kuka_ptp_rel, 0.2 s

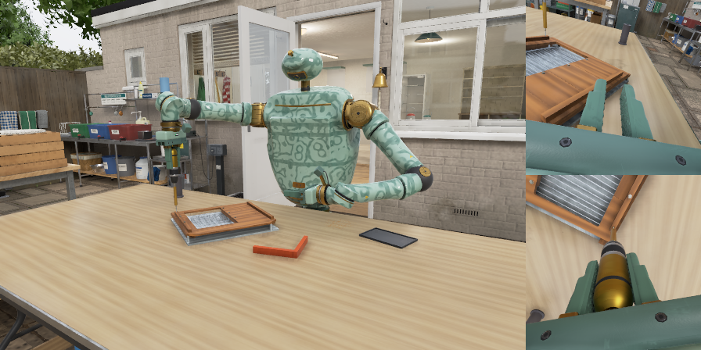R joints 109 39 -94 77 -122 114 80, 592 -265 979, 0 0 -100, 98 18 0, 30. L joints 20 48 -36 113 144 -58 107, 377 84 874, 0 -100 -8, -100 0 0, 18. Torso joints 258. Base. Camera 1456 730 1182, -80 -56 -19, -57 82 -2

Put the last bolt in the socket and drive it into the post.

R: PTP_REL {A1 -0.11, A2 0.07, A3 0.27, A4 0.16, A5 0.13, A6 -0.38, A7 -0.19}
R: GRIP(17.6)
